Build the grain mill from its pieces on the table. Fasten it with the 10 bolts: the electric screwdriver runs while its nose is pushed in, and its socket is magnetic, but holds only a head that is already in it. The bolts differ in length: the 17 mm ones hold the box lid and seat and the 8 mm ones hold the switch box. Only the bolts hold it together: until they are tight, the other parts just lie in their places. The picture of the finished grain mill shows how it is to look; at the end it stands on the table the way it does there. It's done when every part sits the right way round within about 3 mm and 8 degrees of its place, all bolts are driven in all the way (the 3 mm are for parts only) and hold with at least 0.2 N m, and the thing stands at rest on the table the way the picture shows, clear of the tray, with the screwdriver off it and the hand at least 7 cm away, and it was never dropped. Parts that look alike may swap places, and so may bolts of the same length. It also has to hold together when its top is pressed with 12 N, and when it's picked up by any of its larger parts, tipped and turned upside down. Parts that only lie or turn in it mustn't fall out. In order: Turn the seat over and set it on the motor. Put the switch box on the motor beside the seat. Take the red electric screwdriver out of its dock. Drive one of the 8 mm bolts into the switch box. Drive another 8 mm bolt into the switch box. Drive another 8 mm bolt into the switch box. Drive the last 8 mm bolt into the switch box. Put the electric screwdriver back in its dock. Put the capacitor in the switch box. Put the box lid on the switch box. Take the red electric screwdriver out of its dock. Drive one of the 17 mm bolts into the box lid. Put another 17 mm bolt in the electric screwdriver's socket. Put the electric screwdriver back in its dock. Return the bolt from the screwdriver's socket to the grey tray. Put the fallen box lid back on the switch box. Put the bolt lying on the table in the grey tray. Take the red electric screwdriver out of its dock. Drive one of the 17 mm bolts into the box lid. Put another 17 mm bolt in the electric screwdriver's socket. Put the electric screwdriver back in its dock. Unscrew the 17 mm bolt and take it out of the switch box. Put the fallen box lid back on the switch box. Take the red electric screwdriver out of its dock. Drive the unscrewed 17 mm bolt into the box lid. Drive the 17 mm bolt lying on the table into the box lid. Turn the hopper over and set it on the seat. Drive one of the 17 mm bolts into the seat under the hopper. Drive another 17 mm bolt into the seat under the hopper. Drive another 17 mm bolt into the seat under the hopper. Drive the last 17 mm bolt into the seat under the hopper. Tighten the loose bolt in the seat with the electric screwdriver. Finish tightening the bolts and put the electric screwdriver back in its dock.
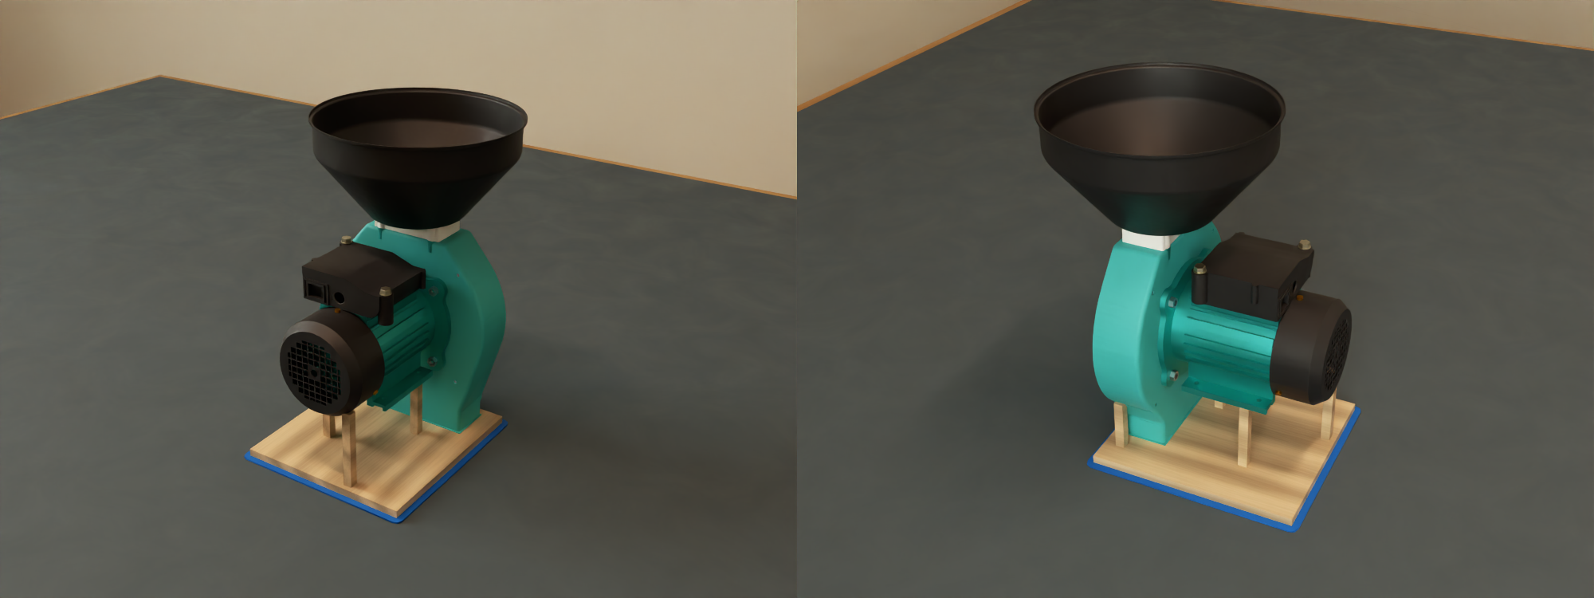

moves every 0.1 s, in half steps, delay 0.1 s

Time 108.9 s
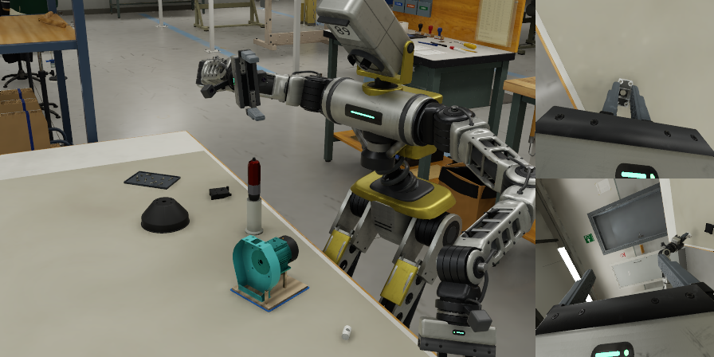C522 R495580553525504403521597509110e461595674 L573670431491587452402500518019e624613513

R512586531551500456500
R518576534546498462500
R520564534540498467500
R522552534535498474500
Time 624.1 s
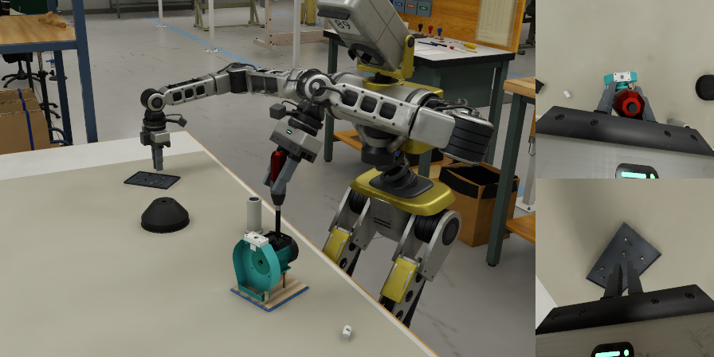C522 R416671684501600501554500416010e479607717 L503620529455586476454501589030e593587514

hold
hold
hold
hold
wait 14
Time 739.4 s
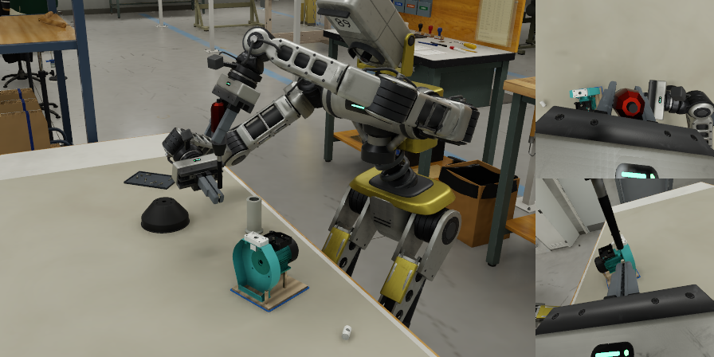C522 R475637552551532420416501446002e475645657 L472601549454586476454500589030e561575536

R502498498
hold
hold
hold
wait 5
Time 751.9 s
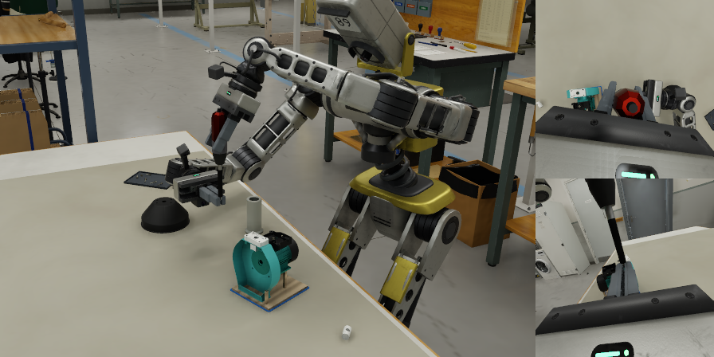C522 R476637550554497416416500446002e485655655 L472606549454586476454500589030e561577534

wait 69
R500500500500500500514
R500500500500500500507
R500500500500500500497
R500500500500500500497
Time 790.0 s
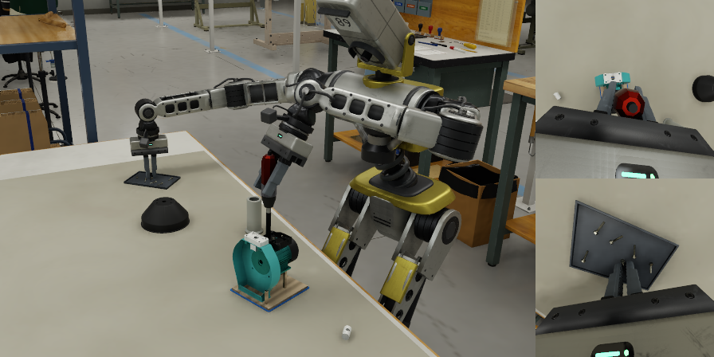C522 R409680689500600500404500472008e477619711 L498623533454586476454500589030e588587516

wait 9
L500500502
L500502500
L500508500
R500502500 L500510500
L500512502
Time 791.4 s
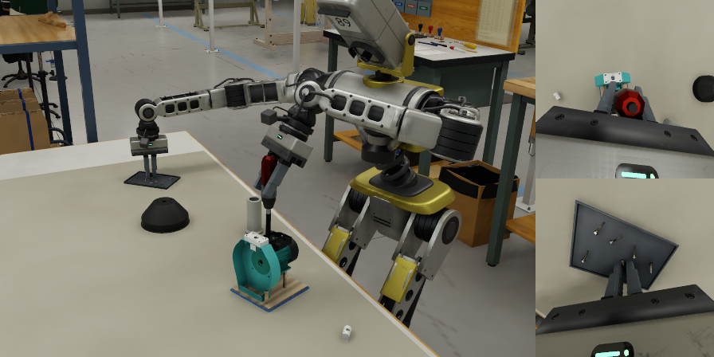C522 R409680689500600500404500472008e477619711 L498624533454585476454500589030e588588515

L500514500
hold
hold
R500502500500500500497
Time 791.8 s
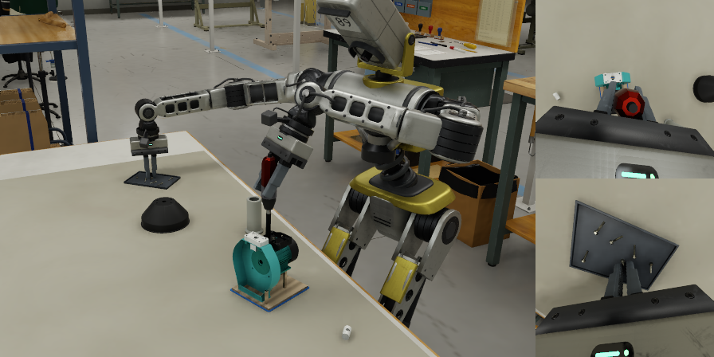C522 R409680689500600500404500472008e477619711 L498624533454585476454500589030e588588515

hold
L500512500
hold
hold
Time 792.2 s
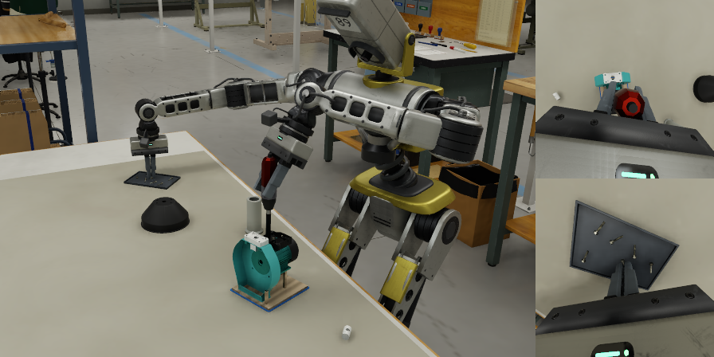C522 R409680689500600500404500472002e477619711 L498625533454585476454500589030e588588515

hold
hold
hold
hold
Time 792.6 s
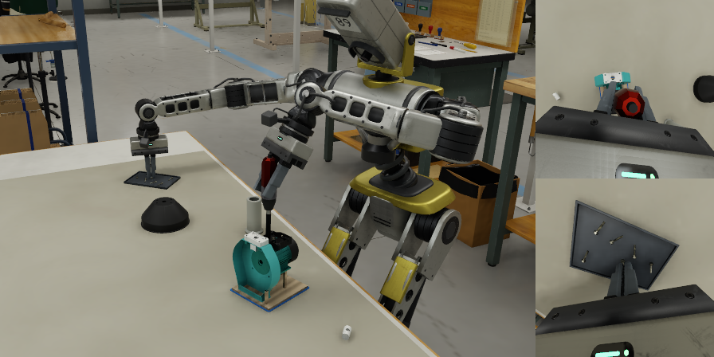C522 R409680689500600500404500472002e477619711 L498625533454585476454500589030e588588515

L500512502
hold
L498512500
hold
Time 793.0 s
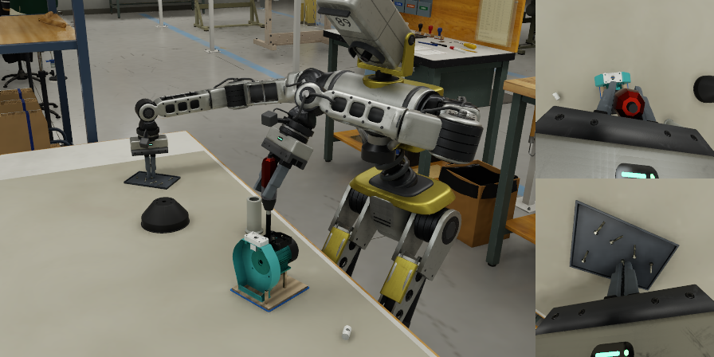C522 R409680689500600500404500472002e477619711 L498625533454585476454500589030e588588515

R500502500500500500496
R500500500
R500494500
R500484500500500500509
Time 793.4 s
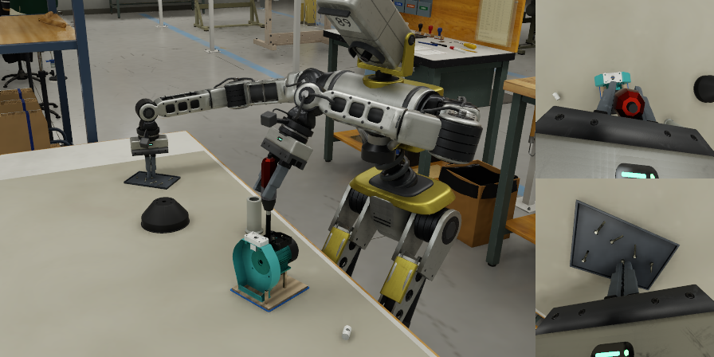C522 R409680690500600500404500472001e477618712 L498625533454586476454501589030e588588515

R498472498
R498468498 L500510500
R500474500502500500509
R500484500
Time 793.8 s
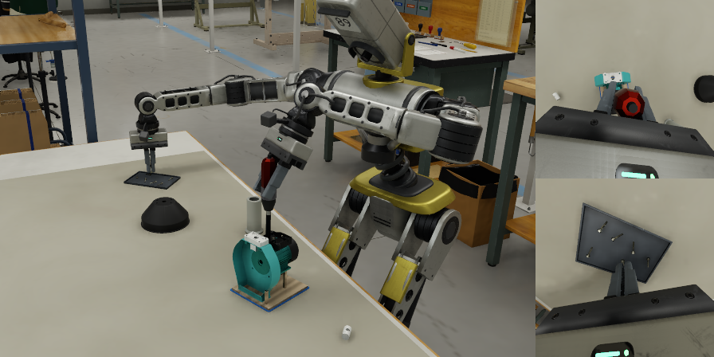C522 R409674689500600500404500472002e477616712 L498625533454585476454500589030e588588515

R500492500
hold
hold
hold
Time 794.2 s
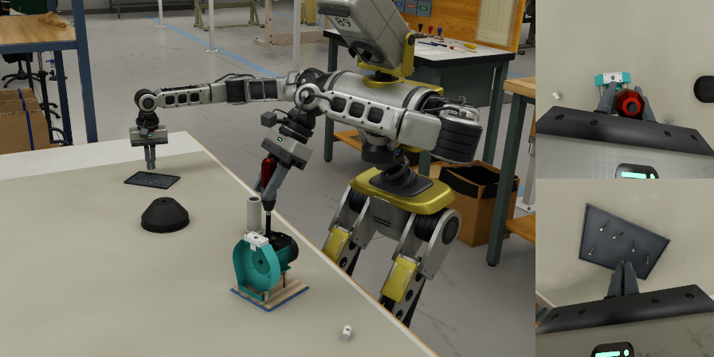C522 R409673690500600501404500472002e477615713 L498625533454585475453500588030e588588515

hold
hold
hold
hold
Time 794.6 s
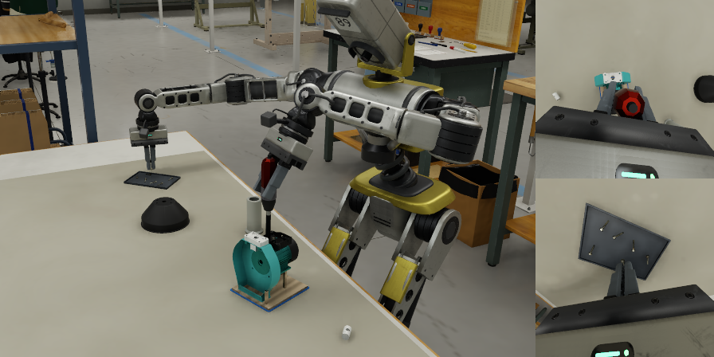C522 R409673690500600501404500472002e477615713 L498625533454585476454500589030e588588515

hold
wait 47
R501500494498500498500 L500508502
R506498483496500496500 L500506502
R514494466493498495500 L500498502
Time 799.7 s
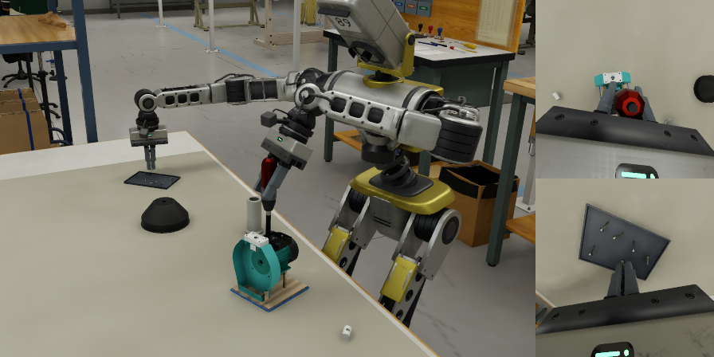C522 R410673689501600500404501472002e477616712 L498625533454585475454501589030e588588515

R524488449489496493500 L500488502
R532484432485496492500 L495476505
R541480421480496488500 L487458510
R542480412478496488500 L476452515
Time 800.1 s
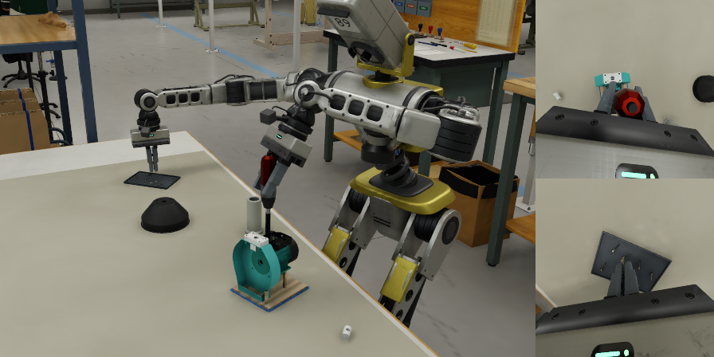C522 R415670676507599491405503469002e477617712 L497621534454586476454500589030e586586517

R542480410480494488500 L464450520
R544480410480494488500 L453448528
R544480412478496488500 L447448532
R544478412478496488500 L443448533e445466543
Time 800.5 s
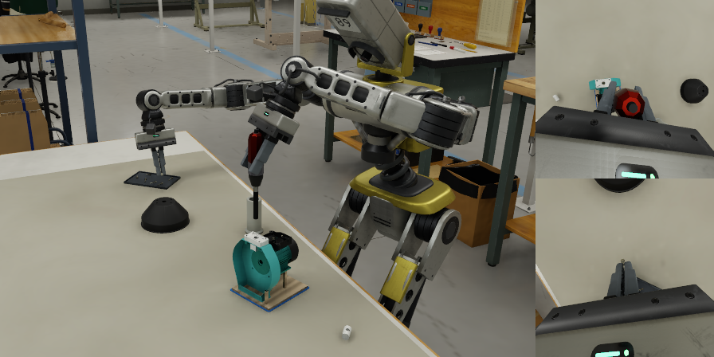C522 R424666658515596478406506465002e476620709 L490612538455586476454500589030e578582521

R544478410478494488500 L444448535
R542478410478494488500 L449454532
R542478410478496488500 L455464529
R542478410478496488500 L464480522
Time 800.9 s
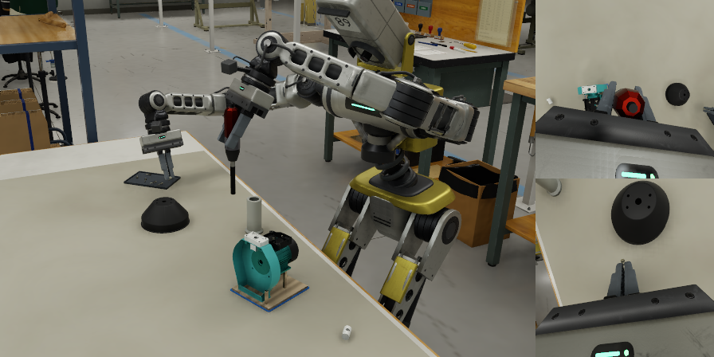C522 R433661638524590463409508460002e474625704 L478601545455586476454500589030e566575531

R544480412479496490500 L478498515
R544478412477496491500 L489508505
R544476412477496491500 L496510502
R542476412479496490500 L500508500
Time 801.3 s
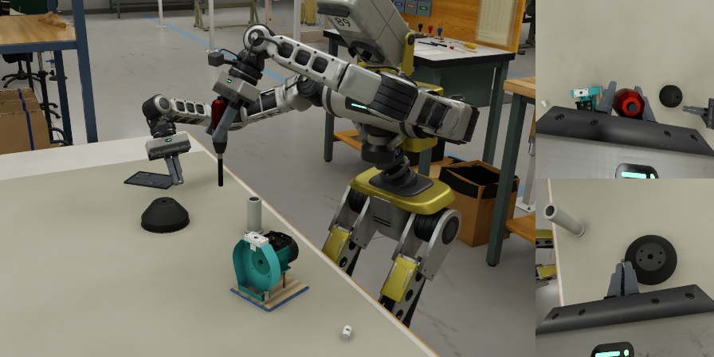C522 R444655616533579448411508456002e473634694 L472600549454586476454500589030e561574536

R542476412479496490500
R542476414479496490500
R540476415477496491500
R540476413477498491500
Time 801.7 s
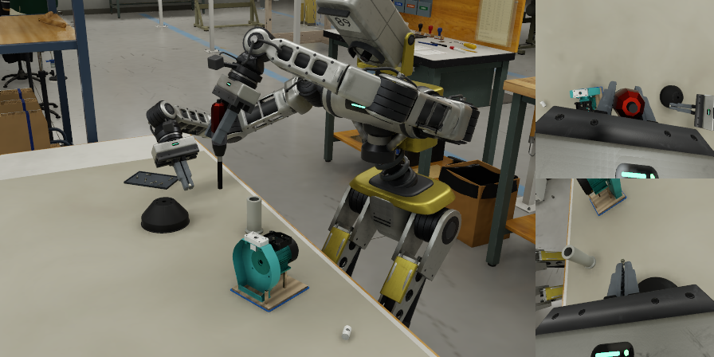C522 R453651599539569439413508452002e472638685 L472601549454586476454500589030e561575536

R540476413479498490500
R542476414479498490500
R542476414477498491500
R542476414477498493500
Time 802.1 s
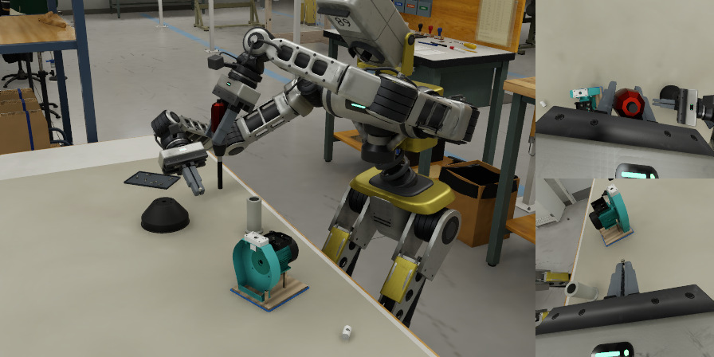C522 R462645579545555430414506449002e474643673 L472601549454586476454500589030e561575536

R542476414477498493500
R539476419479498492500
R534478428481498492500
R528484444485500494500
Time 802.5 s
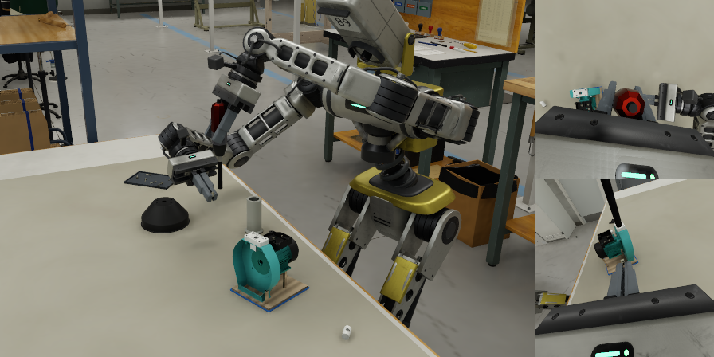C522 R472639558550537422416502446002e478648657 L472601549454586476454500589030e561575536

R518488464490500497500
R510492481494500499500 L500498502
hold
hold
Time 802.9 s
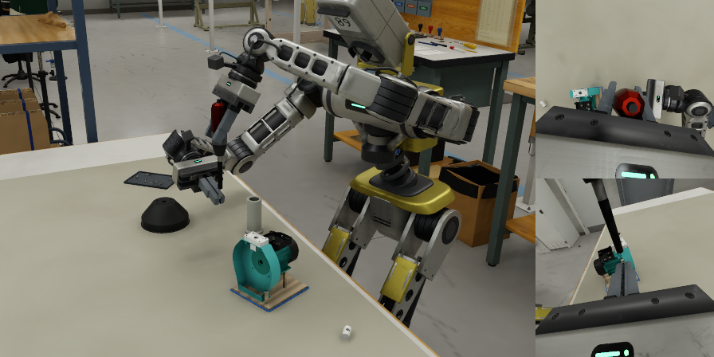C522 R475637551551531420416500446002e479649653 L472601549454586476454500589030e561575536

hold
hold
R500500500
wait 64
L500500500
L500506500
L500514500
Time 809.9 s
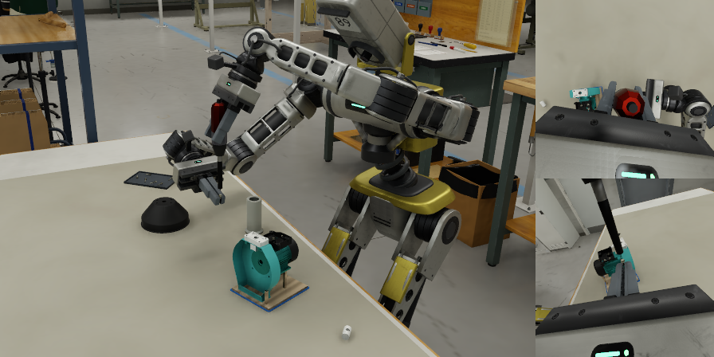C522 R475637551551531420416500446002e479649653 L472601549454586476454500589030e561575536

L502516498
R500498500 L502516500
R500498500498500498500 L502514500
R500498500496500496509 L500512500
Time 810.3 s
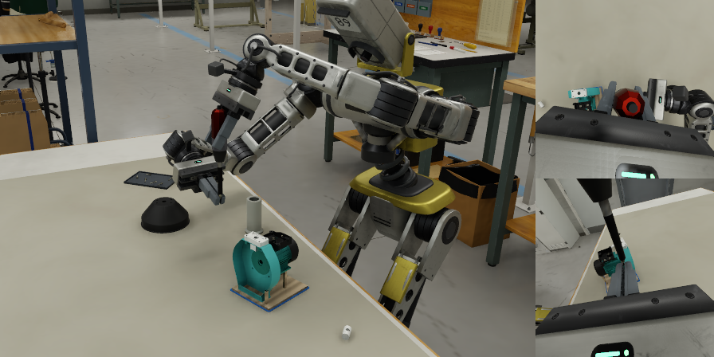C522 R475637551551531420416500446003e479649653 L472605549454586476454500589030e561577534

R500498498487500491500 L500508500
R502494498476500487500 L500506502
R502494498472500483500
R502494498474500483500
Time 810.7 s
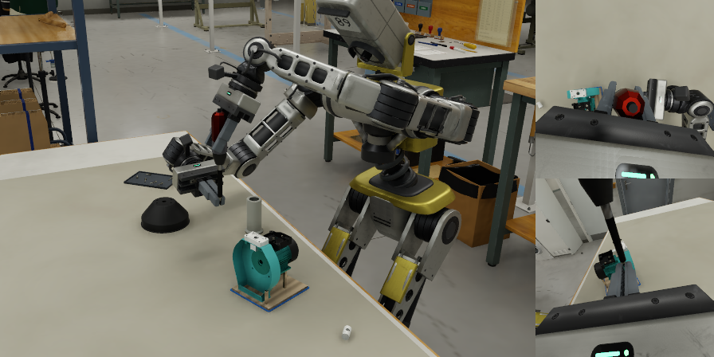C522 R475638551553520418416500446003e482652653 L472606549454585476454500589030e561577534

R502494498476500485500 L500508502e502498500
R502496498478500486500 L500512502
R502496500487500491500 L500514502
L500512500
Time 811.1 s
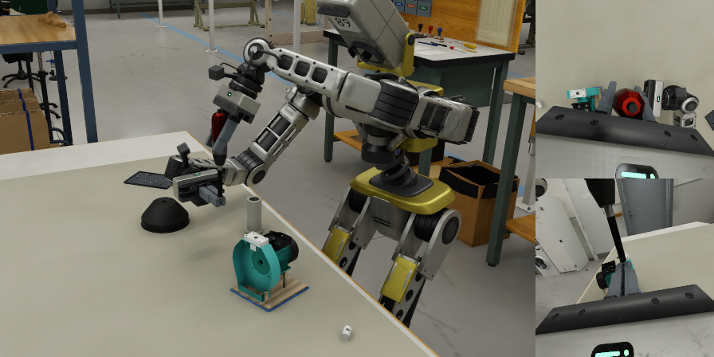C522 R476638550554498416416500446003e489658651 L472606549454585476454500589029e562577534

R502494500
L500504500
L500498500
L500494500
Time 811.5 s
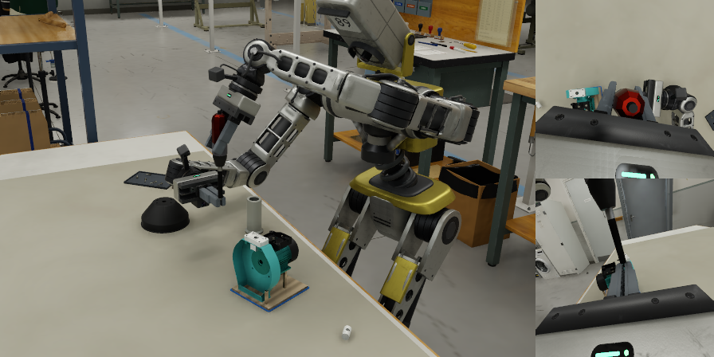C522 R476637550554498416416500446003e489658651 L472606549454586476454500589030e561577534

R500500500500500500500 L500502500500500500500
hold
R500502500
hold
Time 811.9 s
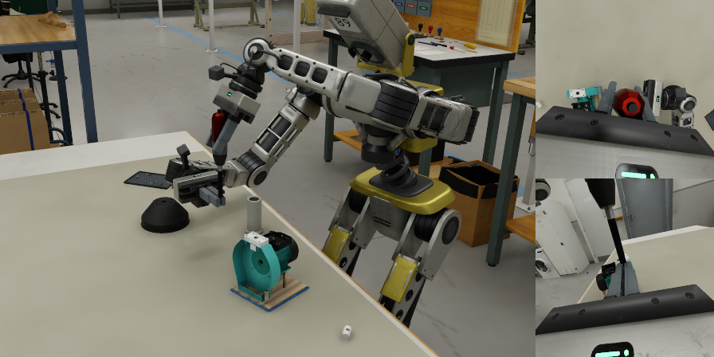C522 R476637550554498416416500446002e489658651 L472606549454585476454500589030e561577534

hold
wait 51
R500498500500500500515
R500498500500500500507
hold
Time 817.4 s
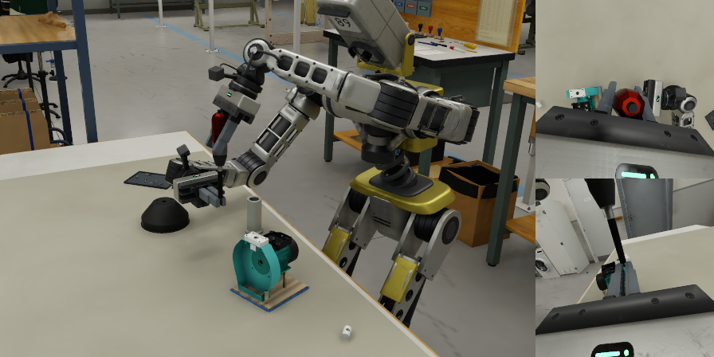C522 R476637550554498416416500446010e489658651 L472607549454586476454500589030e561577534

hold
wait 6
L502496500
R498500504 L504492498
R495500511 L509490495
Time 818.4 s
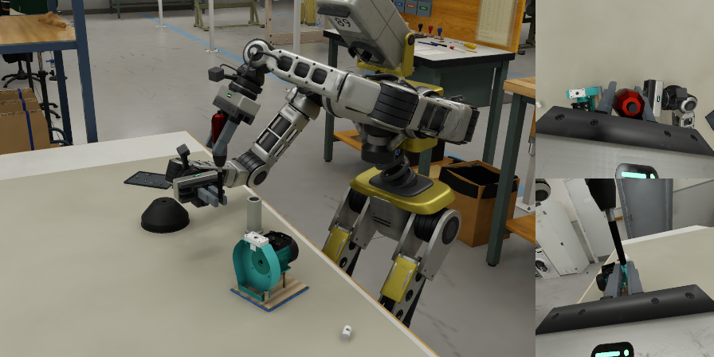C522 R476637550554498416416500446010e489658651 L472607549454585476454500589030e561577534

R486502522 L525494487
R480502533 L540500481
R474500539 L555512473
R475500543 L567522468
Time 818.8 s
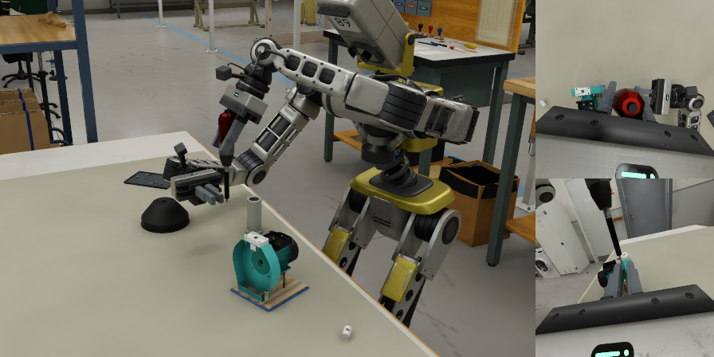C522 R472638556554498416416500446009e487658656 L479606545454585476454500589030e569578528

R478500535 L572526465
R485500524 L574526463e571514457
R489500513 L572528463
L567530468
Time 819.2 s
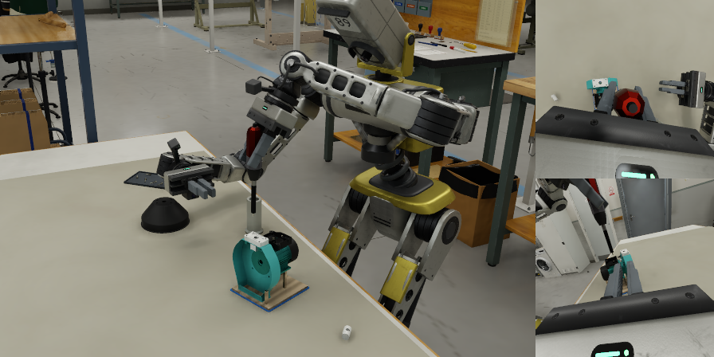C522 R468638563554498416416500446009e487657659 L495612537454585476454500589030e585582518

L554530476
L538530481
L523524489
L509518495
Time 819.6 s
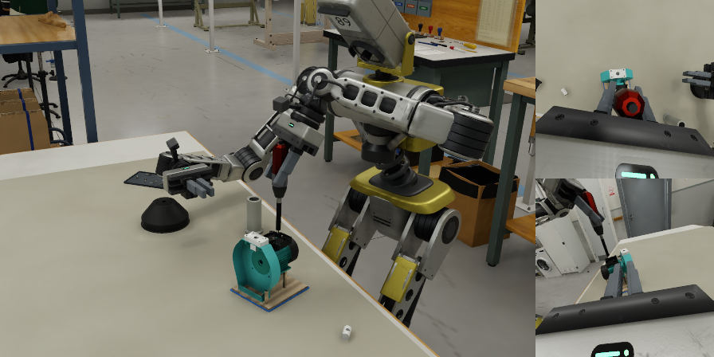C522 R468638563554498416416500446009e486657659 L505619532454585476454500589030e594587514

L502508500
hold
hold
hold
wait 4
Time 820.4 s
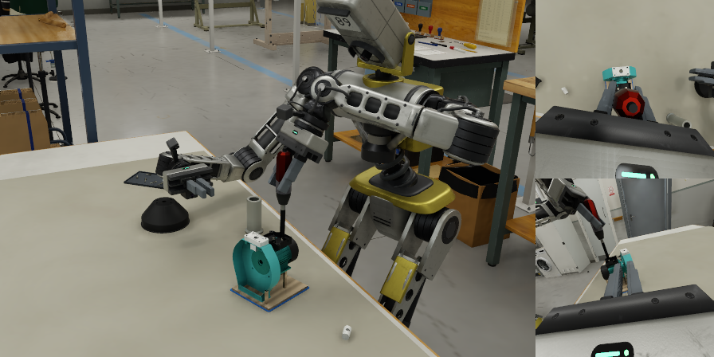C522 R468638563554498416416500446009e486657659 L506621532454586476454500589030e595588514

hold
hold
hold
hold
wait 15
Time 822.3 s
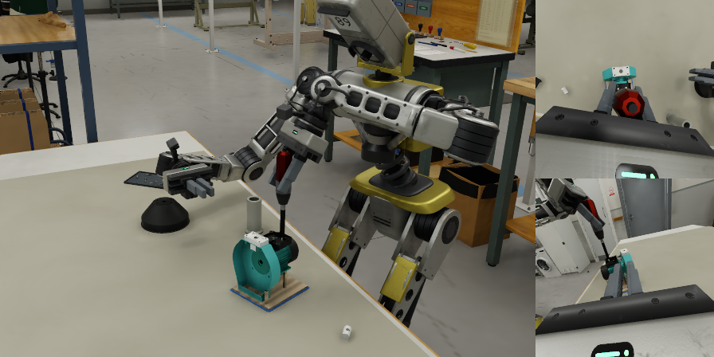C522 R468638563554498416416500446009e486657659 L506621532454586476454500589030e595588514

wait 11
L500500500
L500504498
L500506498
L500506498
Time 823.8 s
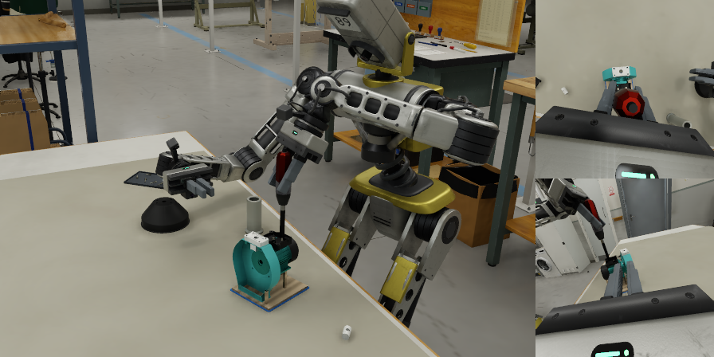C522 R468638563554498416416500446009e486657659 L506621532454586476454500589030e595588514

L500506500
L500506502
hold
L500504500
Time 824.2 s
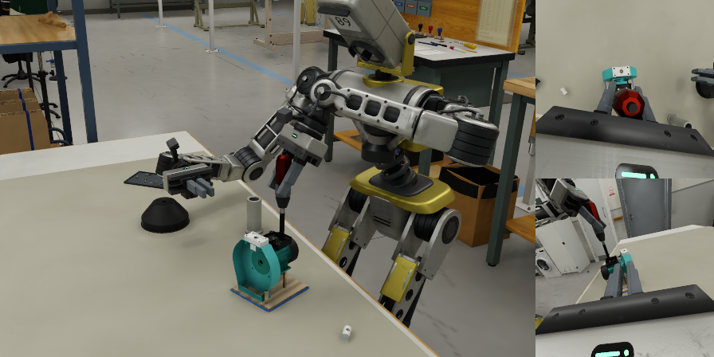C522 R468638563554498416416500446009e486657659 L506623532454585476454500589030e595589513

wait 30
L500502500
L500498500
hold
L502496500
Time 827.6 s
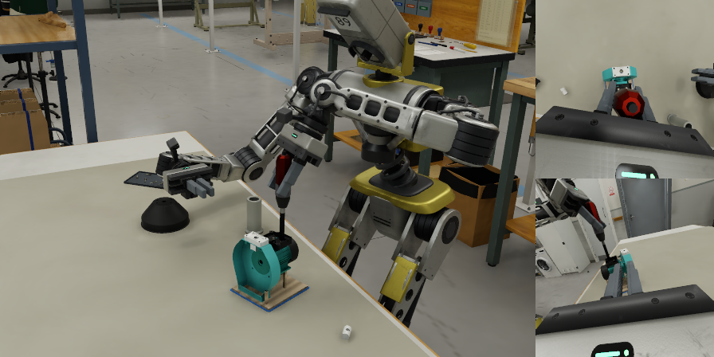C522 R468638563554498416416500446009e486657659 L506623532454586476454500589030e595589514

hold
L500498500
L500502500
L500506500
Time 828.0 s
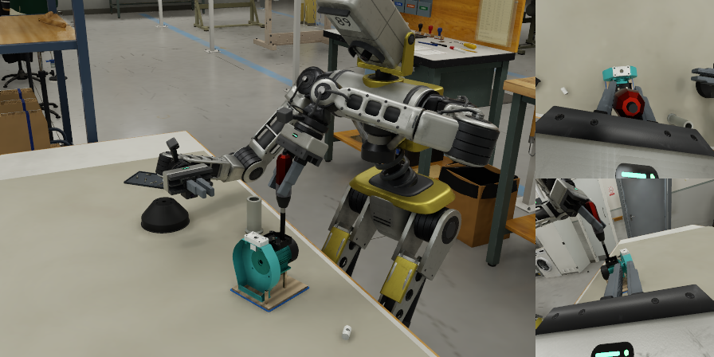C522 R468638563554498416416500446009e486657659 L506623531454586476454500589030e595589513

hold
hold
hold
hold
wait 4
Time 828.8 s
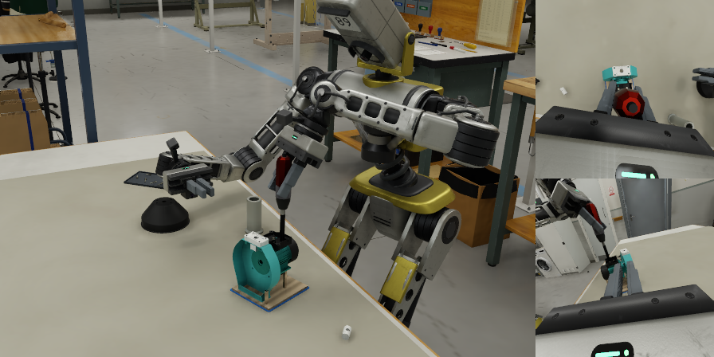C522 R468638563554498416416500446009e486657659 L506623531454586476454500589030e595589513

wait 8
L500500500
L500502500
L500506500
L500510500
L500514500
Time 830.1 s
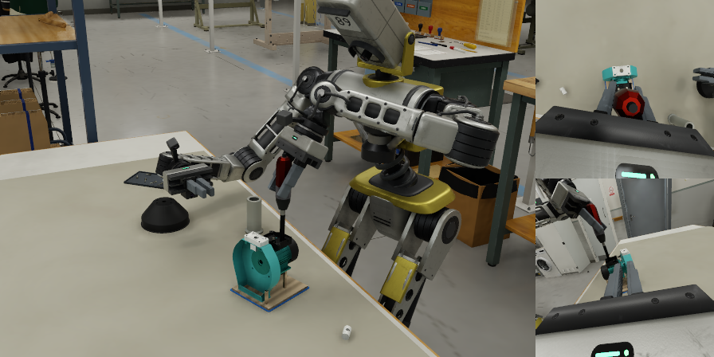C522 R468638563554498416416500446009e486657659 L506624532454585476454500589030e595589513

L500514500
hold
L500512498
hold
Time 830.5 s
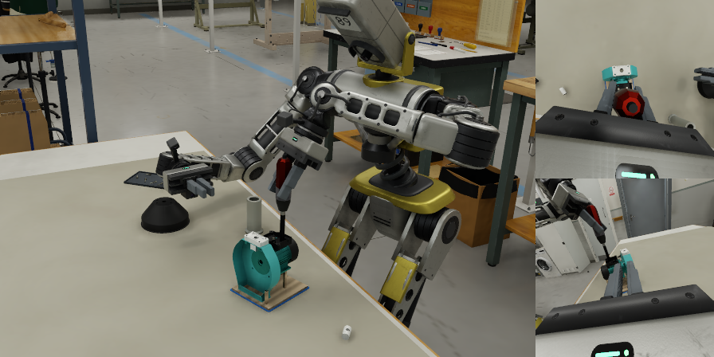C522 R468638563554498416416500446009e486657659 L506625532454585476454500589030e595590513

L500512498
hold
L500512500
hold
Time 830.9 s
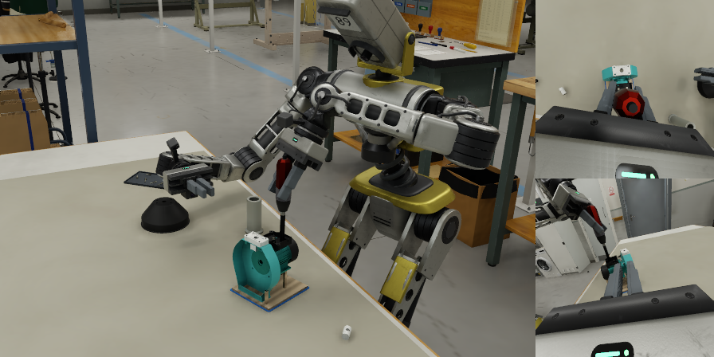C522 R468638563554498416416500446009e487657659 L506625532454585476454500589030e595590513

hold
hold
L498512500
hold
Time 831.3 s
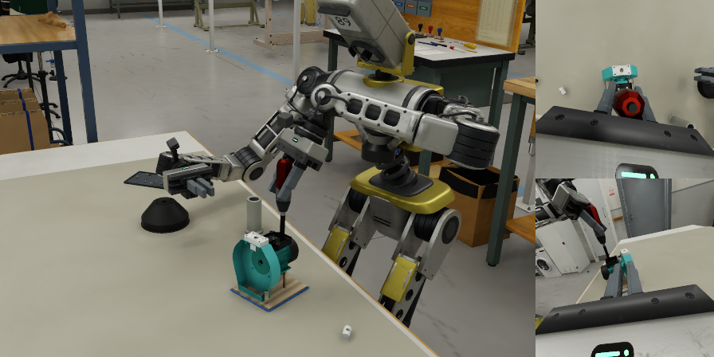C522 R468638563554498416416500446009e486657659 L506625532454585476454500589030e595590513

hold
L500512498
hold
hold
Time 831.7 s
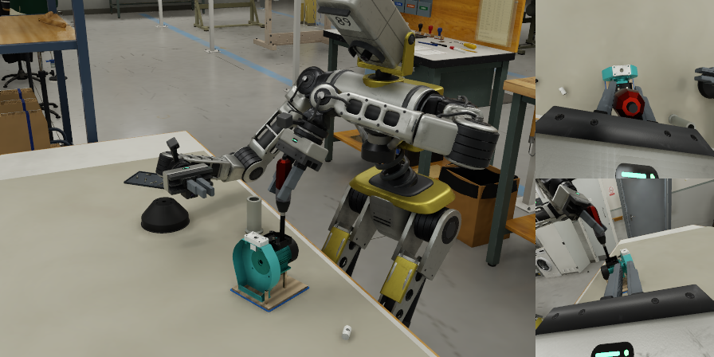C522 R468638563554498416416500446009e486657659 L506625532454585476454500589030e595590513

hold
hold
hold
hold
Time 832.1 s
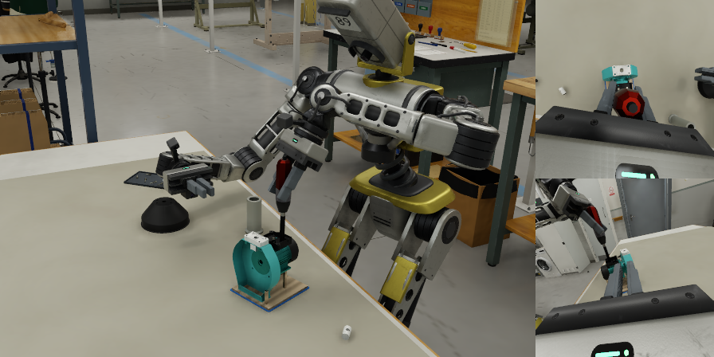C522 R468638563554498416416500446009e486657659 L506625532454585476454500589030e595590513

hold
hold
hold
hold
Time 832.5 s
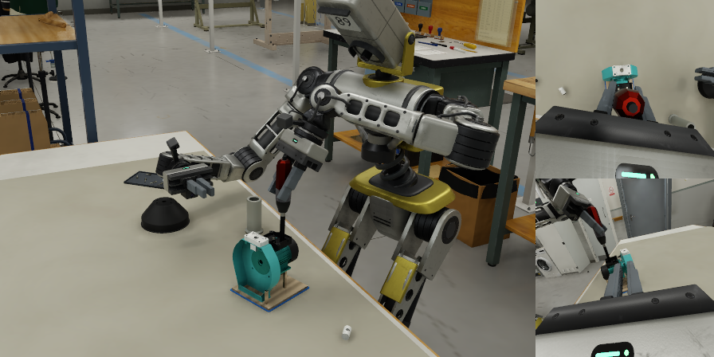C522 R468638563554498416416500446009e486657659 L506625532454585476454500589030e595590513

hold
hold
hold
hold
